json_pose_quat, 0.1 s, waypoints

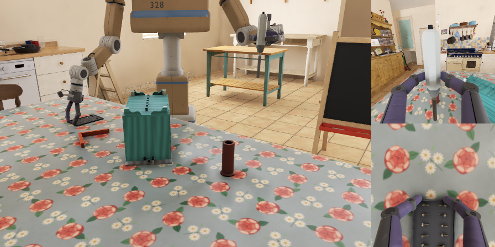R 373 -475 19, 21 -21 -96, -70 -72 0, 45, tips 0 -32 146, 0 29 146. L 604 362 409, 91 -42 1, -42 -91 0, 23, tips 0 20 145, 0 -19 146. Base. Camera 1772 92 494, -94 -1 -33, -1 100 -1
{"right": {"position": [0.373, -0.475, 0.019], "rotation": [0.057, 0.917, -0.371, 0.137], "gripper": 0.045, "thumb": [0.000, -0.032, 0.146], "index": [0.000, 0.029, 0.146]}, "left": {"position": [0.604, 0.362, 0.409], "rotation": [0.155, 0.688, -0.152, 0.692], "gripper": 0.023, "thumb": [0.000, 0.020, 0.145], "index": [0.000, -0.019, 0.146]}, "base": [0.000, 0.000, 0.000]}

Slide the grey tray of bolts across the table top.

{"right": {"position": [0.345, -0.449, 0.013], "rotation": [0.053, 0.918, -0.370, 0.131], "gripper": 0.048, "thumb": [0.000, -0.031, 0.147], "index": [0.000, 0.031, 0.147]}, "left": {"position": [0.604, 0.362, 0.410], "rotation": [0.153, 0.688, -0.150, 0.693], "gripper": 0.008, "thumb": [0.000, -0.006, 0.133], "index": [0.000, 0.019, 0.125]}}
